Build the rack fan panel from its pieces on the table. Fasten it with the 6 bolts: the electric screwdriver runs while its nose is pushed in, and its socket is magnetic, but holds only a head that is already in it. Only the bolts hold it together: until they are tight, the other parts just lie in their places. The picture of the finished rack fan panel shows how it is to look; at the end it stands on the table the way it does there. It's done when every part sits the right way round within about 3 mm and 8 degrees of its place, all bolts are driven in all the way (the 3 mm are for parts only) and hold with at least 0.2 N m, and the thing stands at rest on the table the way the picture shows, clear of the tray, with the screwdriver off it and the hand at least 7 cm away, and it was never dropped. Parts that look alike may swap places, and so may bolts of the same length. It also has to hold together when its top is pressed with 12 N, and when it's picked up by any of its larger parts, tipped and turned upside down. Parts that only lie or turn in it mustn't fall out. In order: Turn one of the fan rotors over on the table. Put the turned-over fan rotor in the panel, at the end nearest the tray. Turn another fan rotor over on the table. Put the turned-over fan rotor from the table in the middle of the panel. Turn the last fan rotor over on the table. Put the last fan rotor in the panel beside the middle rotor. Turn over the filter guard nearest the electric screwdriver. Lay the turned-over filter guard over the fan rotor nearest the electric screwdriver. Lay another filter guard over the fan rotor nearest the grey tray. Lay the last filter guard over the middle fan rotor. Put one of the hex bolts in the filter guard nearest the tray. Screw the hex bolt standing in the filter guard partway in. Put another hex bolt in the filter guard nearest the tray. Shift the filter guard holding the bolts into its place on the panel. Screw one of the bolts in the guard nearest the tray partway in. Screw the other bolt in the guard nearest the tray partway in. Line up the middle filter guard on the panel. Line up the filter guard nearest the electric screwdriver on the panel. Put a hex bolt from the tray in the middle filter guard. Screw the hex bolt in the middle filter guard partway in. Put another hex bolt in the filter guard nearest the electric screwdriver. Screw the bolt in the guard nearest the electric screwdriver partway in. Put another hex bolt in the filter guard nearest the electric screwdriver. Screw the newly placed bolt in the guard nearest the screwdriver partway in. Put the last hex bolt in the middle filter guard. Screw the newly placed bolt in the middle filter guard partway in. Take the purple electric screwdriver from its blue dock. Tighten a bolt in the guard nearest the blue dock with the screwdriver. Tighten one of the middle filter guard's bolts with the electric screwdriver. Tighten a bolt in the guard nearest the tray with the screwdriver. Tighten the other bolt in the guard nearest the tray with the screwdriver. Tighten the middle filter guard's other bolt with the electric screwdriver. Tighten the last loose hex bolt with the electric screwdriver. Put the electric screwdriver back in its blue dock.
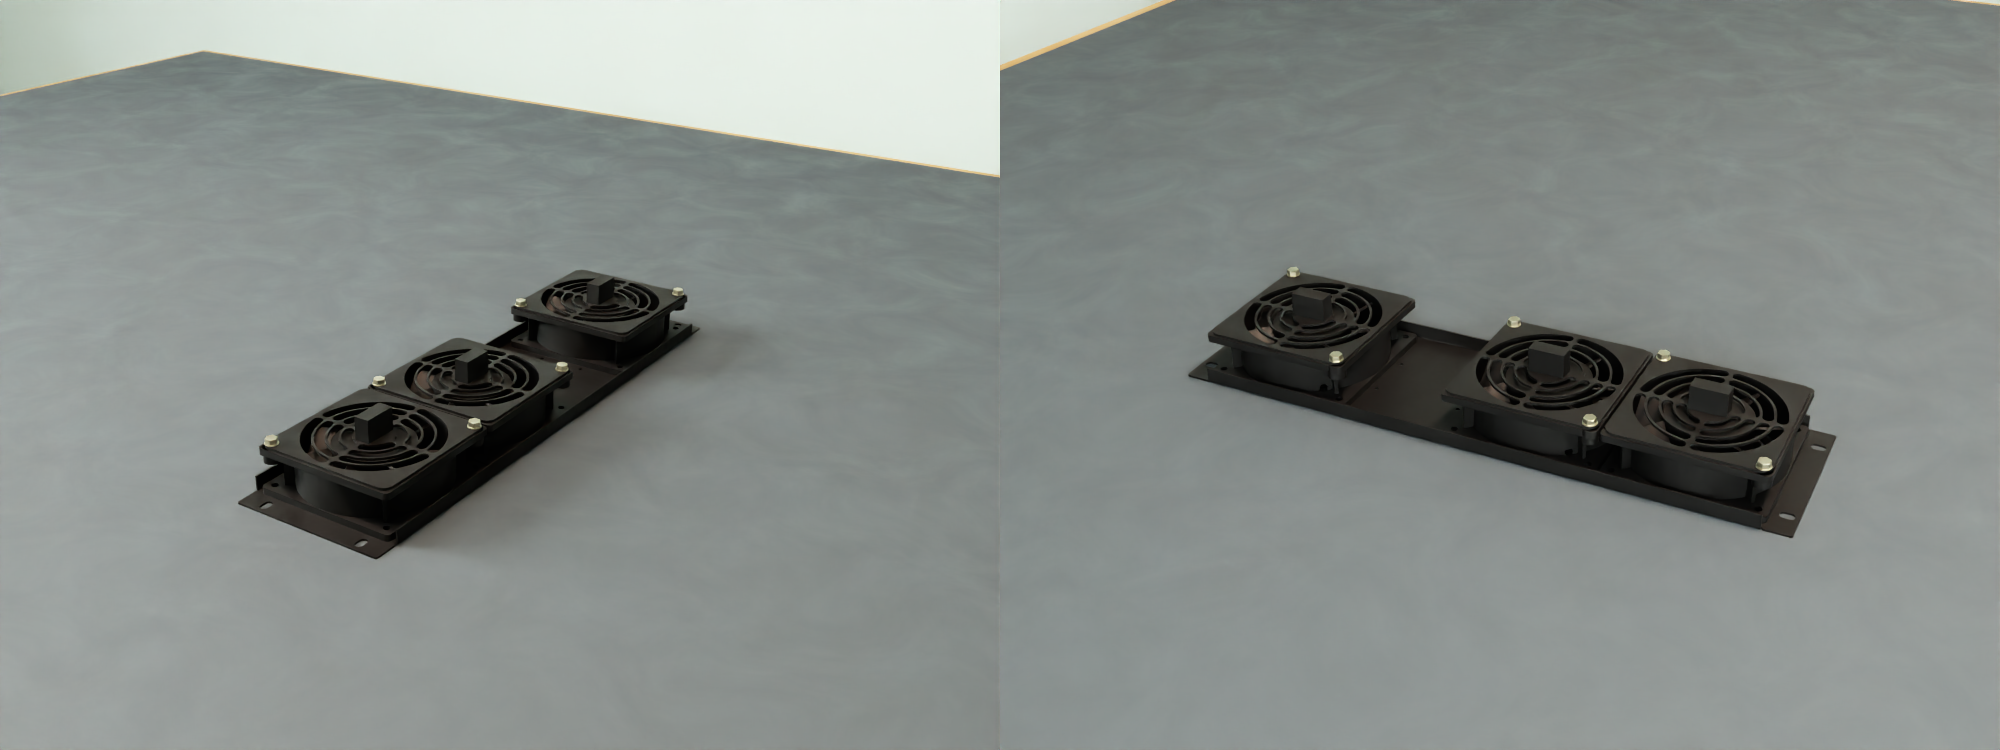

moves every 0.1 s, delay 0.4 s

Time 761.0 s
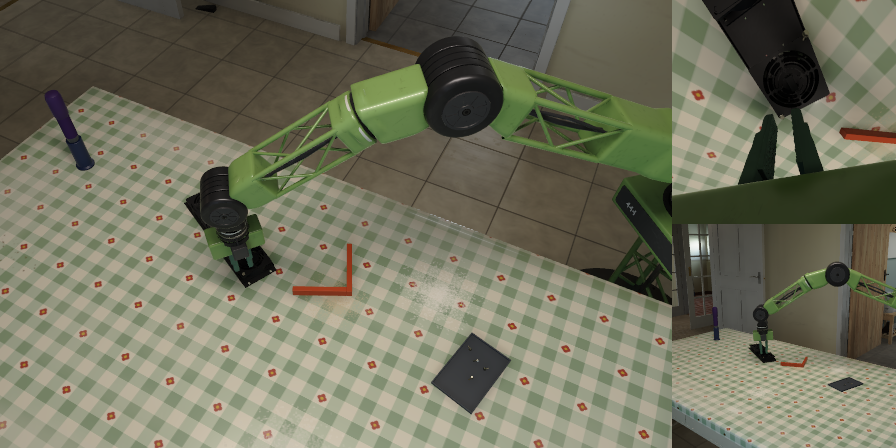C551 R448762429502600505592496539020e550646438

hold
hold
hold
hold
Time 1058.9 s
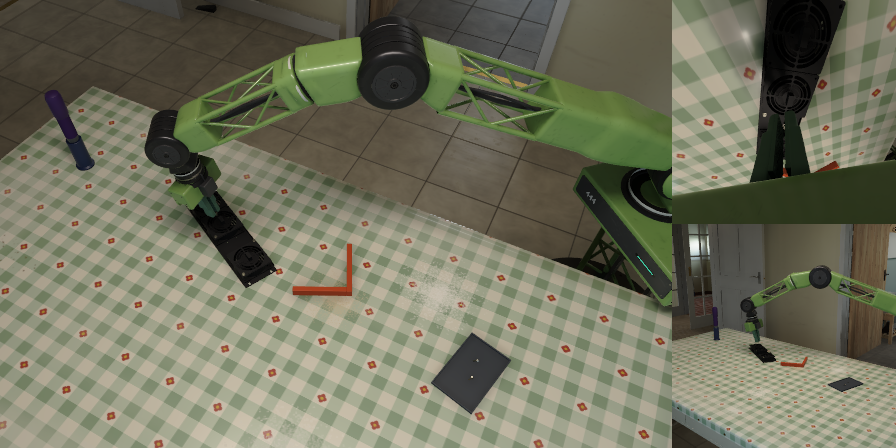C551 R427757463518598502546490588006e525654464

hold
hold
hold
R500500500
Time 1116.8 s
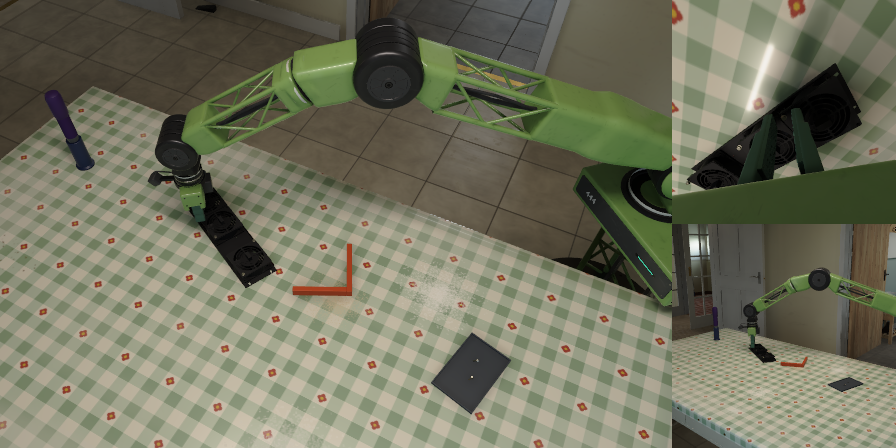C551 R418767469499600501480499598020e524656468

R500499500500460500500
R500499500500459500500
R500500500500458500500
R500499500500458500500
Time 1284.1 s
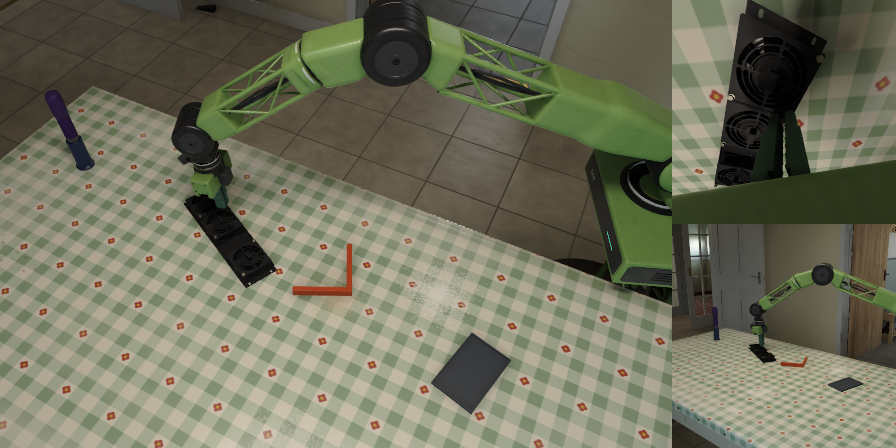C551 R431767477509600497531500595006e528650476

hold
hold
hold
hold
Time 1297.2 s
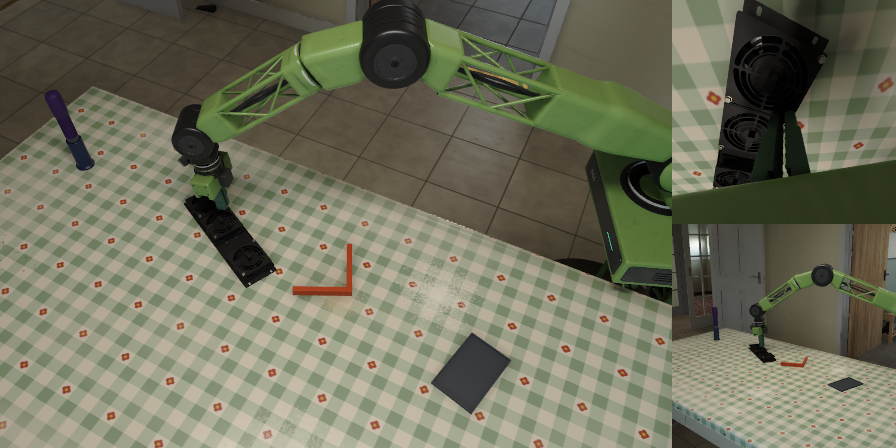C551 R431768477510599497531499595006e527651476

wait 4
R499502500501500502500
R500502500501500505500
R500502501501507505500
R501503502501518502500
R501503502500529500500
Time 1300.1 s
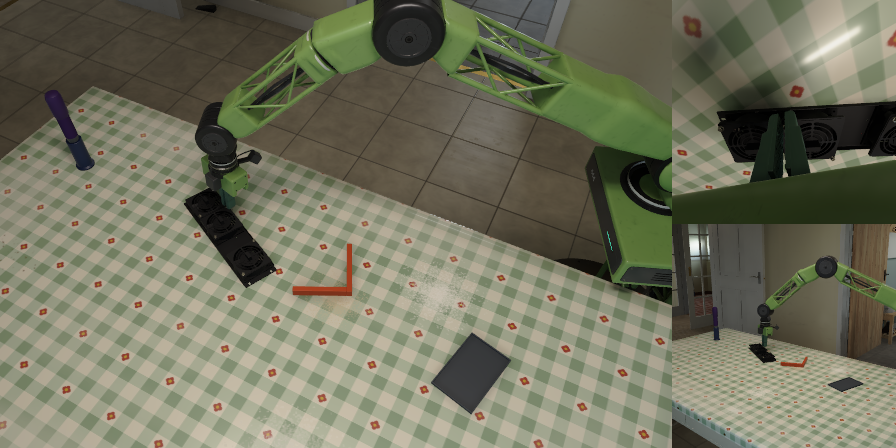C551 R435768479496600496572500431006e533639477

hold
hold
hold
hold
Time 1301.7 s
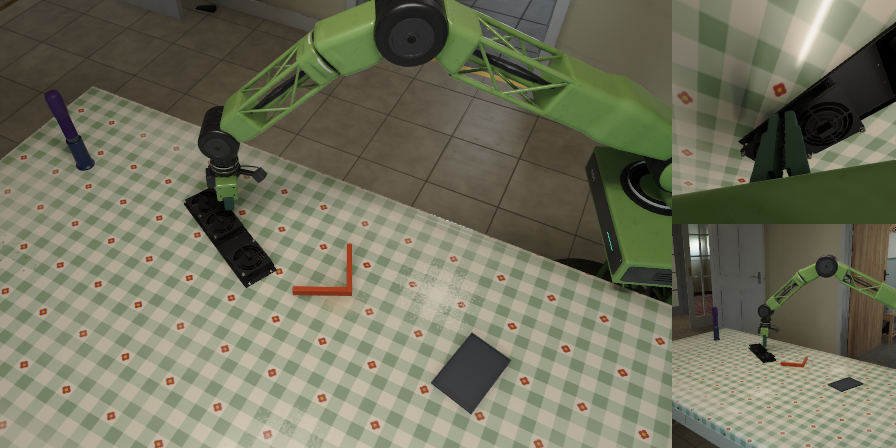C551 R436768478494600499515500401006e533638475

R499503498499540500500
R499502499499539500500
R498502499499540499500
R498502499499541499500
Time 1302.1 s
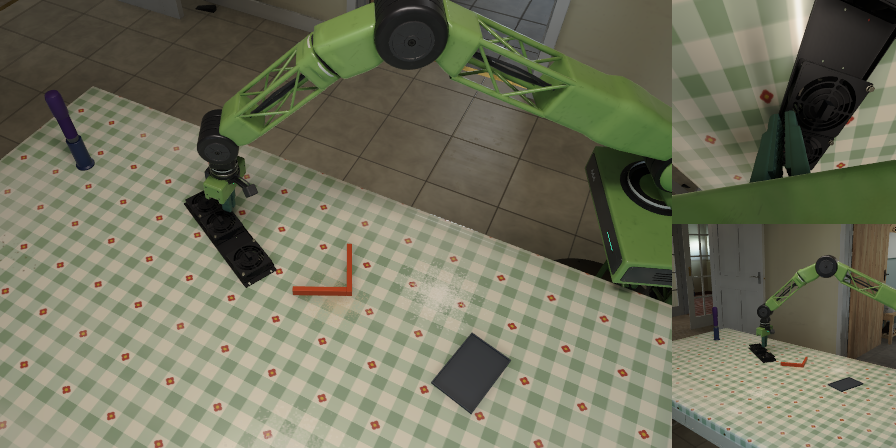C551 R436768477495600502453499412006e533639473

R498502499500541500500
R498502500499541500500
R497502500499541501500
R497502500499542500500
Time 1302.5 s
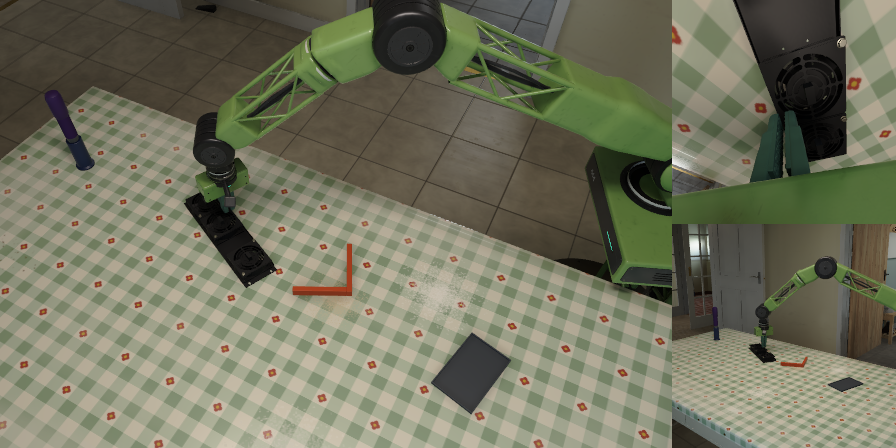C551 R436768475497600504412499453006e532640472

R497502500499542500500
R497502501499542501500
R497502502500542501500
R498501502500543501500
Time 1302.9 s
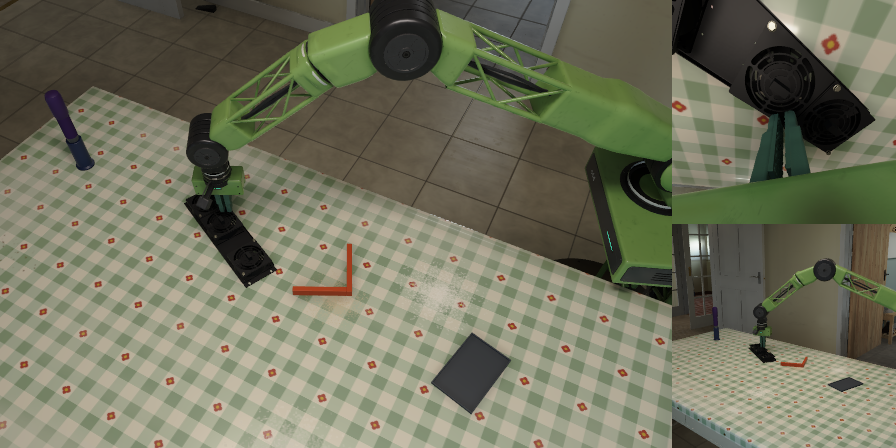C551 R435768475500600505400500504006e531643471

R498501502500544501500
R498501502500539501500
R499501502500532501500
R499501501500520501500
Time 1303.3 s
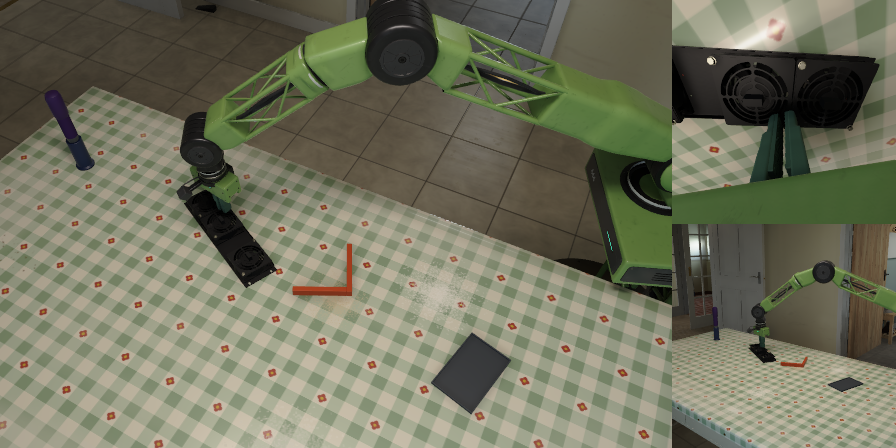C551 R433768475503600504426500567006e529646472

R499501500500509500500
hold
R499501500500500501500
hold
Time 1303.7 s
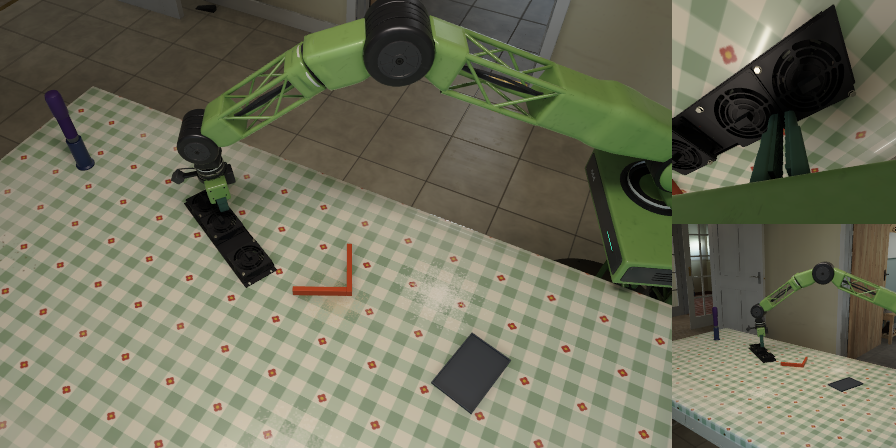C551 R432768476505600502474499596006e529648474

hold
hold
hold
hold
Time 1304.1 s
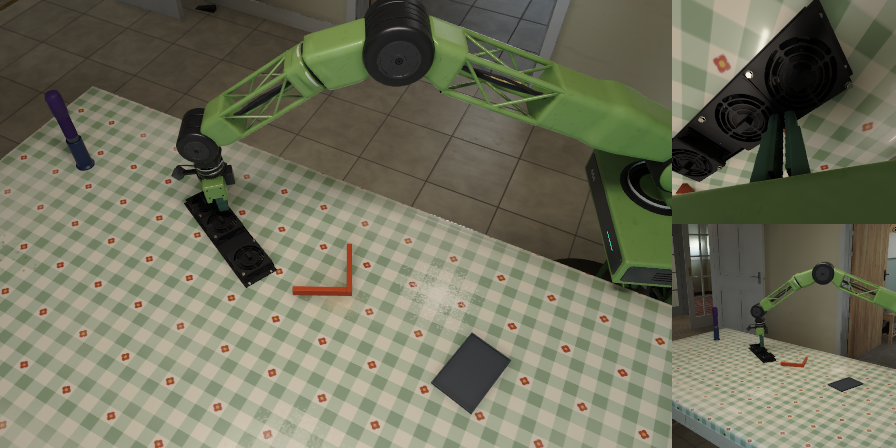C551 R432768476505600501481500598006e529648474

hold
hold
hold
hold
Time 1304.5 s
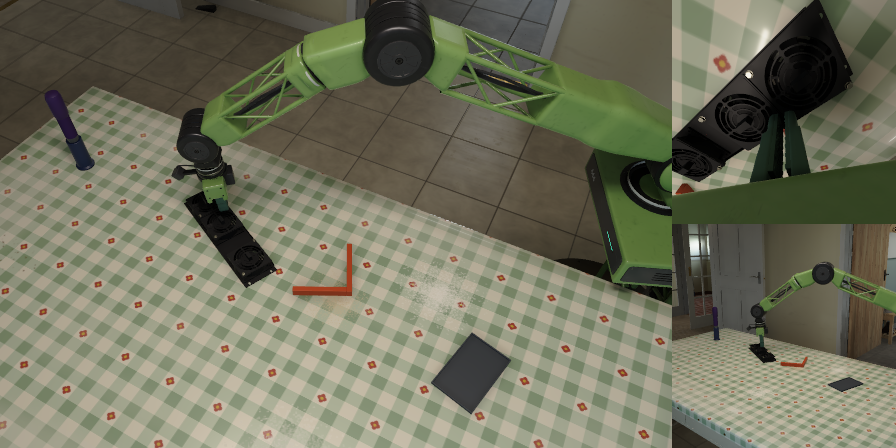C551 R432768476505600501481499598006e529648474

hold
hold
hold
hold
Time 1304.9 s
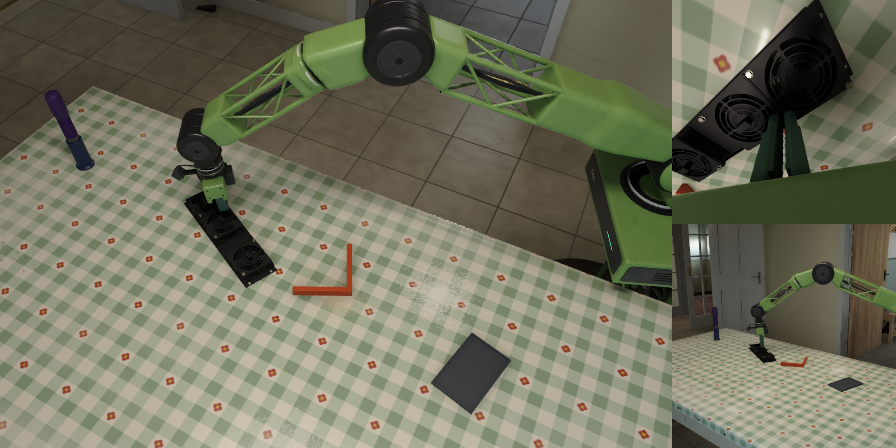C551 R432768476505600501481499598006e529648474

hold
hold
hold
hold
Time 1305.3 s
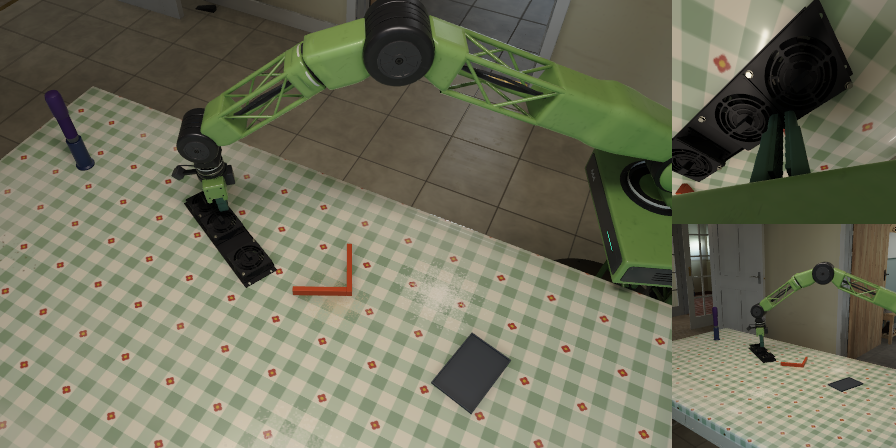C551 R432768476505600501481499598006e529648474

hold
hold
hold
hold
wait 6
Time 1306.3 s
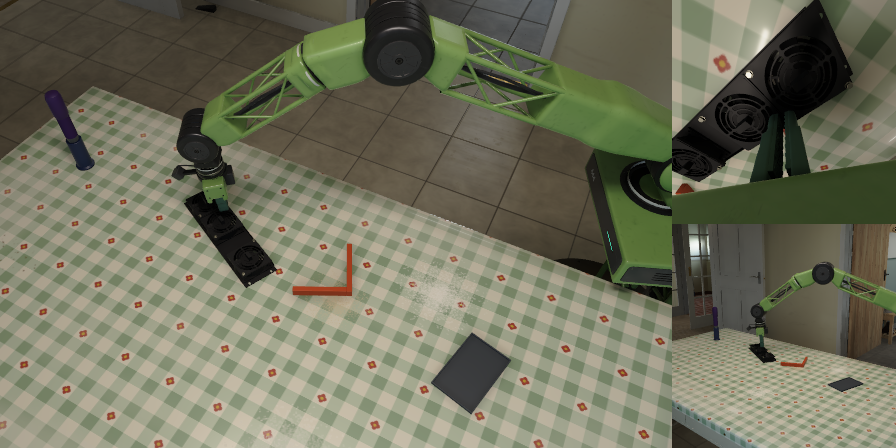C551 R432768476505600501481499598006e529648474

hold
hold
hold
hold
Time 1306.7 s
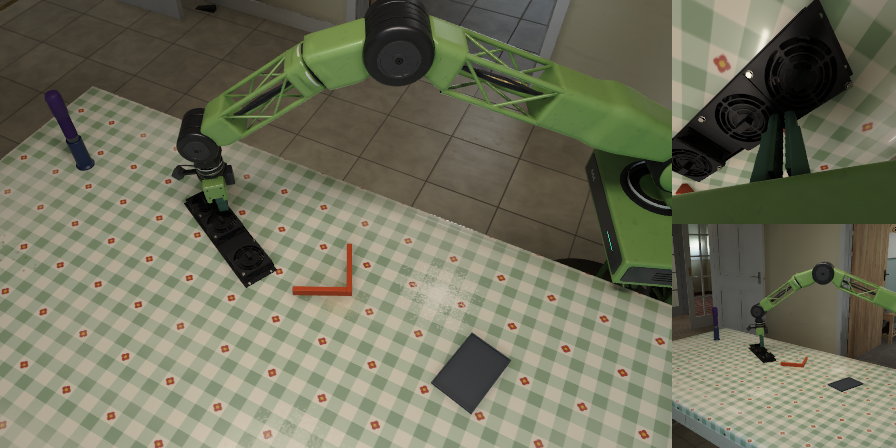C551 R432768476505600501481499598006e529648474

hold
hold
hold
hold
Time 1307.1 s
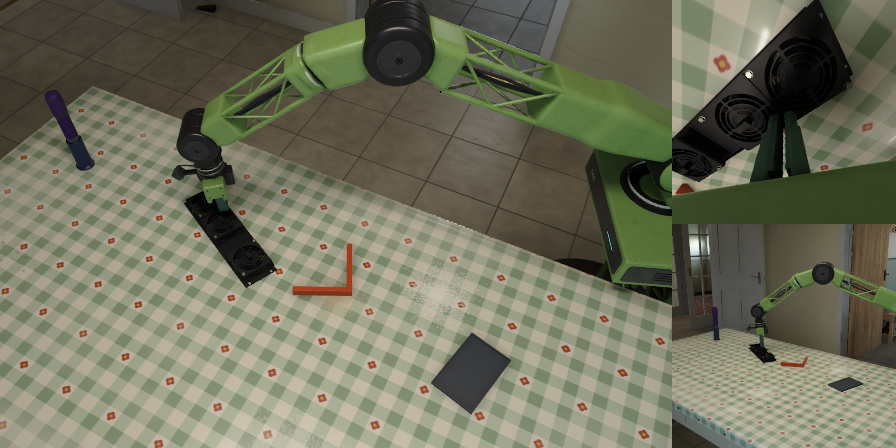C551 R432768476505600501481499598006e529648474

hold
hold
hold
hold
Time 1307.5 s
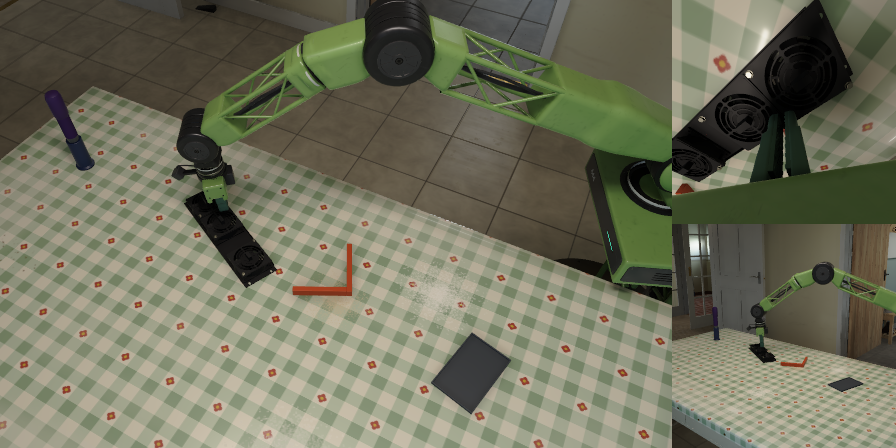C551 R432768476505600501481499598006e529648474

hold
hold
hold
hold
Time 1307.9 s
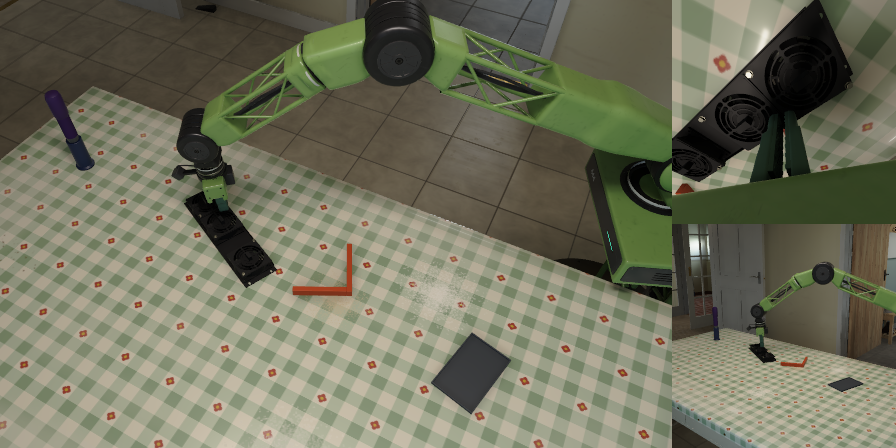C551 R432768476505600501481499598006e529648474

hold
hold
hold
hold
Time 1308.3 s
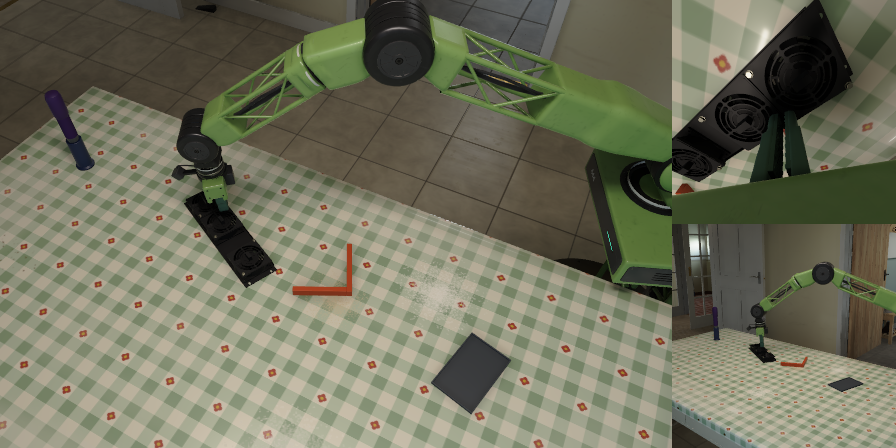C551 R432768476505600501481499598006e529648474

hold
hold
hold
hold
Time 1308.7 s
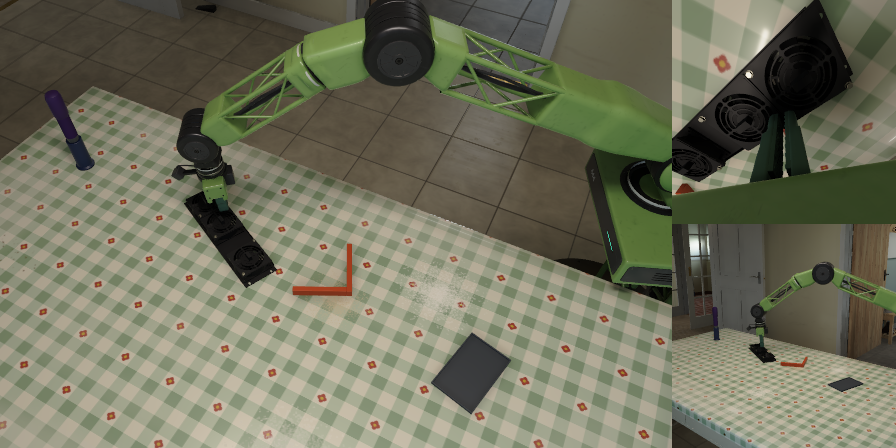C551 R432768476505600502481499598006e529648474

hold
R500501501
hold
R500500500
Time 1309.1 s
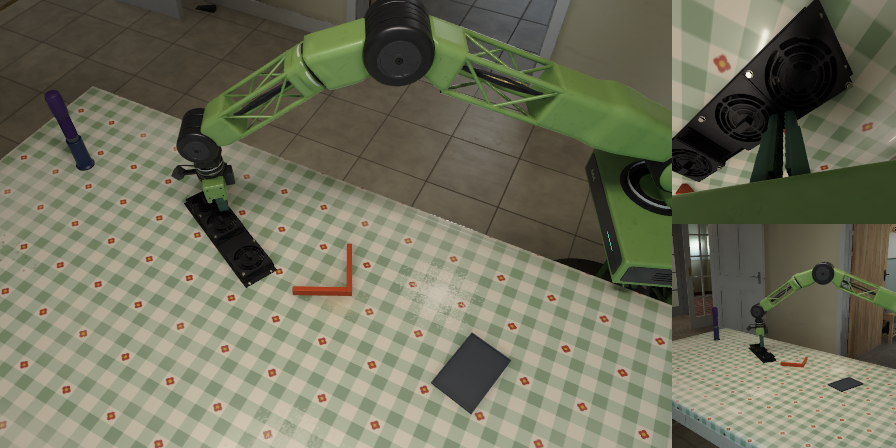C551 R432768476505600502481499598006e529648474

hold
hold
hold
hold
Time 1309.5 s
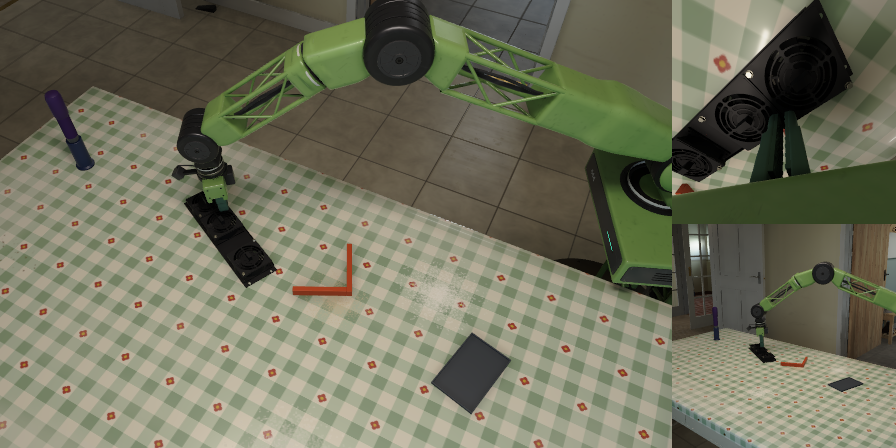C551 R432768476505600501481499598006e529648474

hold
hold
hold
hold
hold
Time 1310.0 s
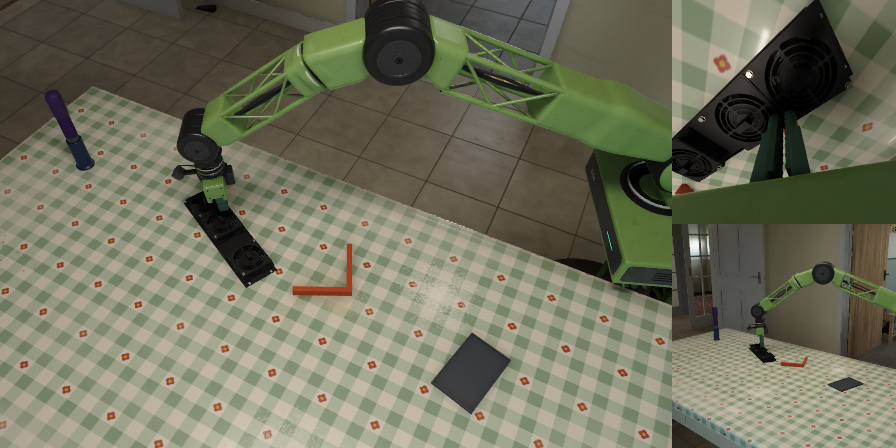C551 R432768476505600502481499598006e529648474

hold
hold
hold
R500500500500500500514
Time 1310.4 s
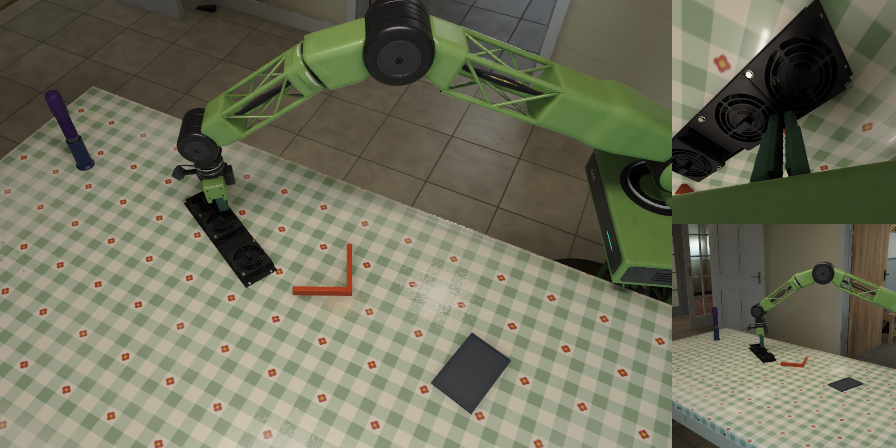C551 R432768476505600502481499598006e529648474

R500500500500500500505
hold
hold
R500499500
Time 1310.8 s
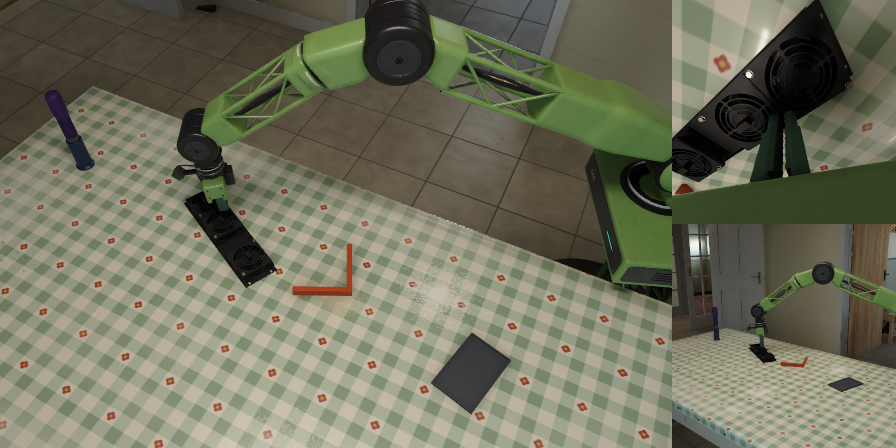C551 R432768476505600502481499598006e529648474

hold
R500498500
R500498500
R500496500500500500509
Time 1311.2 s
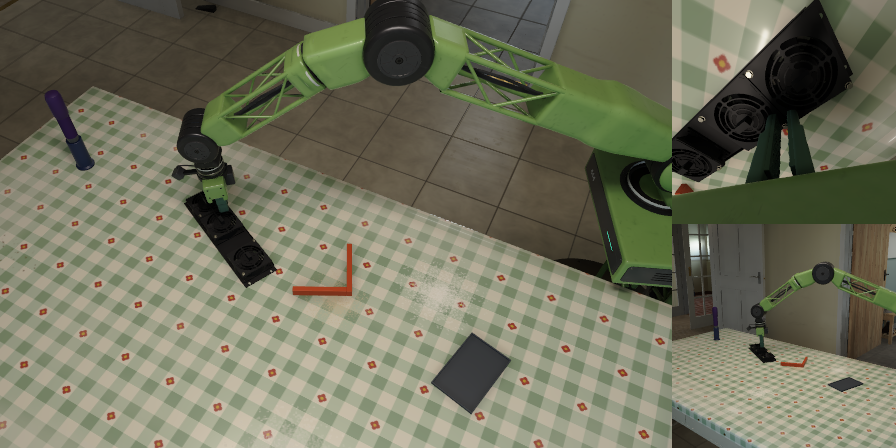C551 R432768476505600502481499598011e529648474

R500496500
R501497500500495500500
R501497500499485500500
R501497499498474500500
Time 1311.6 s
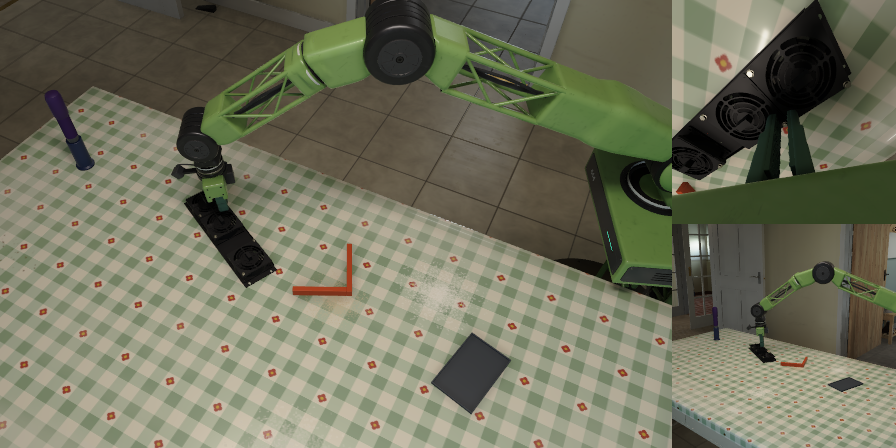C551 R432767476505600502481499598011e529647474

R501498499498465500500
R502499498498461499500
R502499498498459499500
R501500499498459499500
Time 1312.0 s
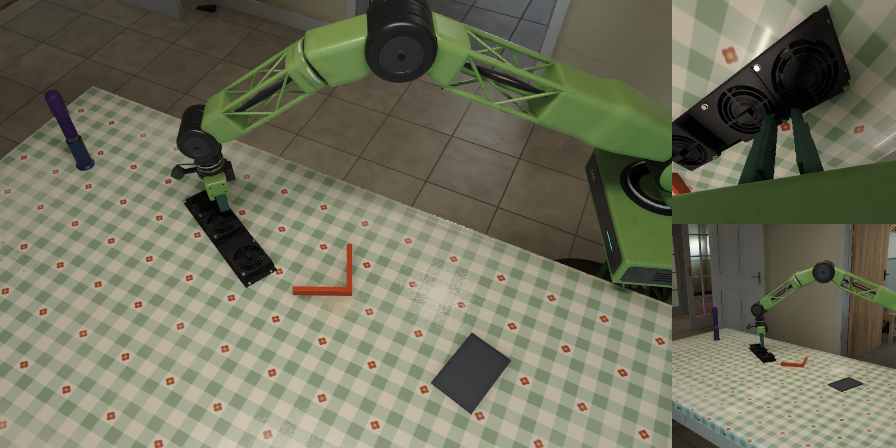C551 R432766476504600501466500594020e529646474

R501500499498459500500
R501500499498459500500
R502499499498459499500
R502500500498459499500
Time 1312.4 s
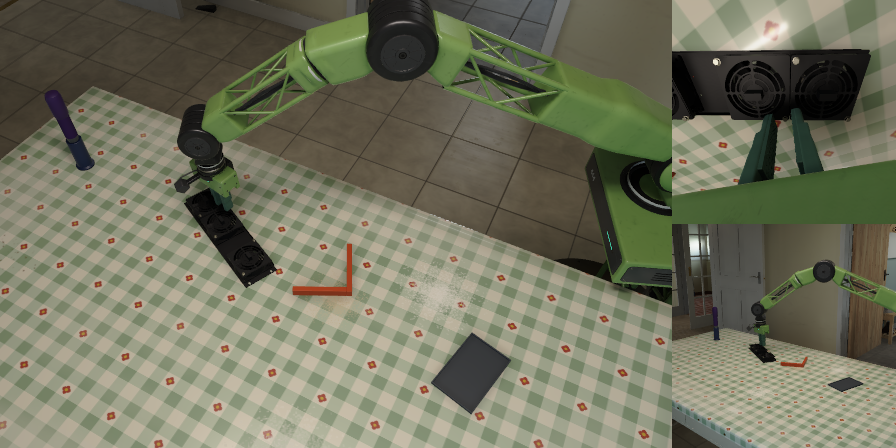C551 R433765475505600501420503560020e530645474

R502500501498459499500
R502499501498460499500
R501500501498460499500
R501500501498459500500
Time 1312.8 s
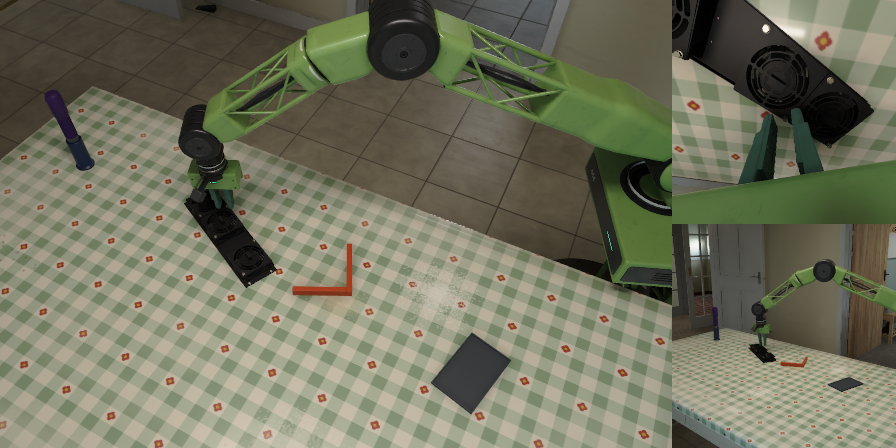C551 R435765475505600500400505503020e530644474

R501500502497459500500
R501500502498459499500
R500500502498459499500
R500500501498459499500
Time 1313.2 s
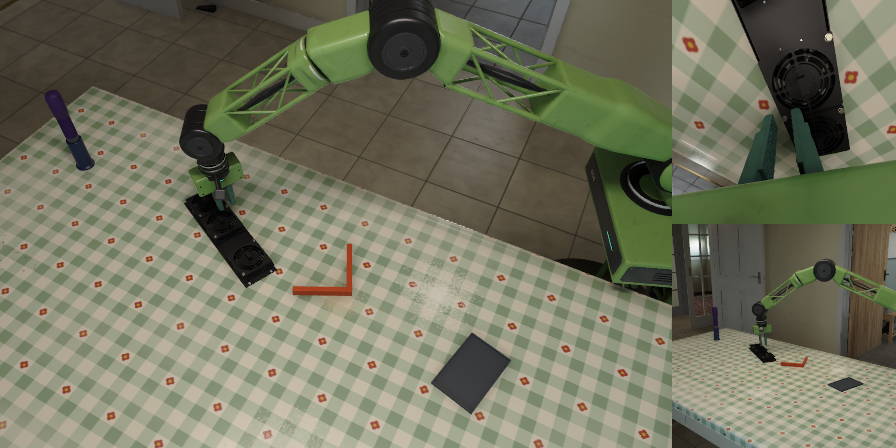C551 R436765476506600500416505445020e530644474

R500500502498459499500
R499501501498459499500
R499500501498459500500
R499500501498459500500
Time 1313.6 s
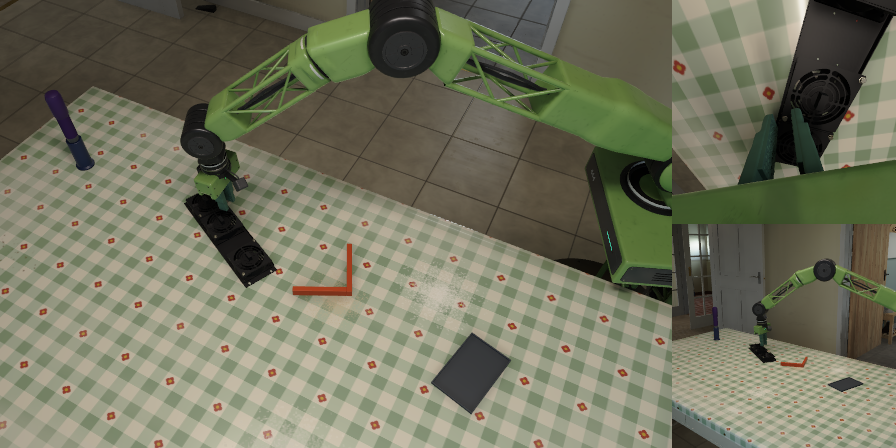C551 R436765477506600500463503407020e531643474

R500500500498459499500
R500501500498459499500
R499500500498460499500
R499500501498460499500
